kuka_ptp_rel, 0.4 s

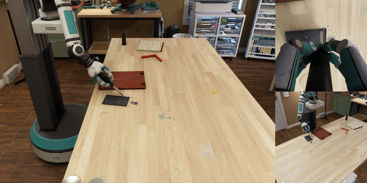R joints 59 55 98 76 37 -68, 491 -426 881, 62 11 -78, 44 -87 23, 26, tips 0 -20 146, 17 -6 146, 12 16 146, -13 19 147, -22 -7 146. Torso joints 780. Base. Camera 683 -1569 1505, -2 86 -52, 100 2 0

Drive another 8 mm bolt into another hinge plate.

PTP_REL {A1 9.04, A2 11.76, A3 -3.74, A4 11.96, A5 18.34, A6 1.94}
GRIP(11.3)
SET_thumb({thumb_x 0.0, thumb_y 0.0, thumb_z 1.0})
